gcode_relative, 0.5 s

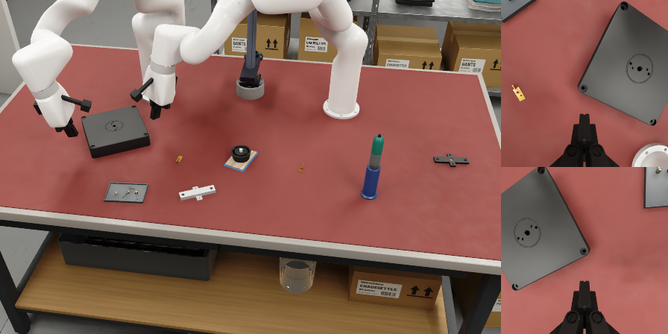R 449 -483 867, -12 21 -97, 99 5 -11, 0. L 316 -254 866, 12 -21 -97, -54 -83 11, 0. Camera 1718 254 1869, -76 -11 -64, -15 99 0

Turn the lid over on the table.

T1 G91 G1 X-3.6 Y3.9 Z-25.3
T2 G91 G1 X-0.5 Y-0.6 Z-10.1 A0.0 B0.0 C0.2 S0.4
